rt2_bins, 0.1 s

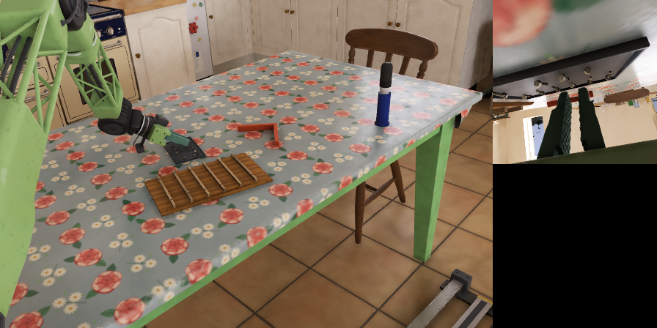R 1055 -36 20, 38 -72 -58, 88 47 0, 12. Base. Camera -150 -361 633, 86 10 -50, 8 -99 -7

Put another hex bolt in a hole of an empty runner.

0 128 128 126 128 128 128 226 128 128 128
